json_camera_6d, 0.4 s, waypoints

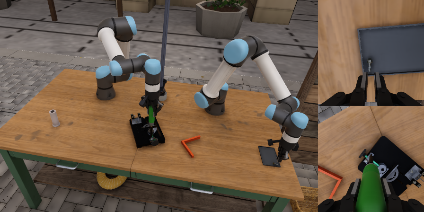R -39 31 1288, -3 81 59, -81 -37 45, 33. L 672 287 1309, -3 80 60, 22 -58 78, 11. Camera 1048, 3 -80 -60
{"right": {"position": [-0.039, 0.031, 1.288], "rotation": [-0.580, 0.466, -0.668, -0.814, -0.366, 0.452], "gripper": 0.033}, "left": {"position": [0.672, 0.287, 1.309], "rotation": [-0.974, -0.160, 0.158, 0.223, -0.579, 0.784], "gripper": 0.011}}

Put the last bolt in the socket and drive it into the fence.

{"right": {"position": [-0.039, 0.035, 1.292], "rotation": [-0.580, 0.466, -0.668, -0.814, -0.366, 0.452], "gripper": 0.024}, "left": {"position": [0.672, 0.286, 1.309], "rotation": [-0.974, -0.160, 0.158, 0.223, -0.579, 0.784], "gripper": 0.011}}
